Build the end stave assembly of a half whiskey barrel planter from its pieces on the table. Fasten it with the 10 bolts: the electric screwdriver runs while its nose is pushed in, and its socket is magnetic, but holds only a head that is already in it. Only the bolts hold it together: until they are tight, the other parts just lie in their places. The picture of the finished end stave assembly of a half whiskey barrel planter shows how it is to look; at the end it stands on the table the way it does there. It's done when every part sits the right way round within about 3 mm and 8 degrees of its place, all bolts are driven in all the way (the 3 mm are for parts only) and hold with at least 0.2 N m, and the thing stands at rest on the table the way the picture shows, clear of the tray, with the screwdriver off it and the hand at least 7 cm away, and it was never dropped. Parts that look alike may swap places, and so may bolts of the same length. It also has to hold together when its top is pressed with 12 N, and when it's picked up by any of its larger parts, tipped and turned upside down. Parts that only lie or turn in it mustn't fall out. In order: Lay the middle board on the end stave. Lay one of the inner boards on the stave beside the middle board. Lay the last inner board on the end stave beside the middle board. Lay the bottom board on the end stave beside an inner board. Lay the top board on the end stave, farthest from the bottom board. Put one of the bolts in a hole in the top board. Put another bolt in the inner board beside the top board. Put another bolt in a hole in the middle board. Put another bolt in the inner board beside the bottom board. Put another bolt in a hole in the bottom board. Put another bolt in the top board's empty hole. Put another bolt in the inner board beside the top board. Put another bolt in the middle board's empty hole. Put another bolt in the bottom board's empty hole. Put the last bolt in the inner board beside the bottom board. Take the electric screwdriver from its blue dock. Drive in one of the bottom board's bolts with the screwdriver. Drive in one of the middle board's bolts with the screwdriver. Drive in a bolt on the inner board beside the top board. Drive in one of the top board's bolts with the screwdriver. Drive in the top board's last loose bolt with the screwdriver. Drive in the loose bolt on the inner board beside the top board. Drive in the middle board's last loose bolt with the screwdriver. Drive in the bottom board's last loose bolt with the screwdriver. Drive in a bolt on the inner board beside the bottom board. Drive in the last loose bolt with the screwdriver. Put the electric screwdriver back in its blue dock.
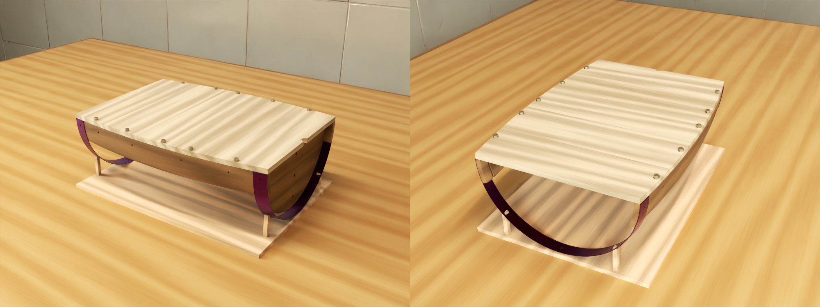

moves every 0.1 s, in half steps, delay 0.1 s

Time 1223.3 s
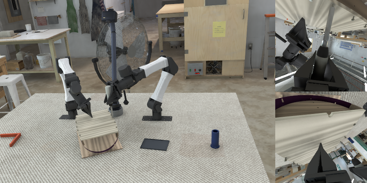C522 R411684613554578469578467552000 L435655603421525444558502418029

hold
hold
hold
hold
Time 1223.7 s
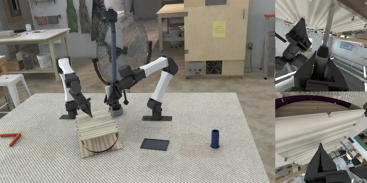C522 R411684613554578469578467552000 L435655603421525445558502418029

hold
hold
hold
hold
hold
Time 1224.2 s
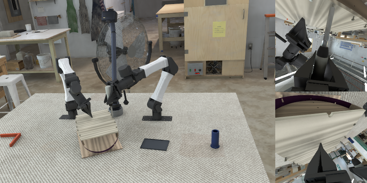C522 R411684613554578469578467552000 L435655603421525445558502418029

hold
hold
hold
hold
hold
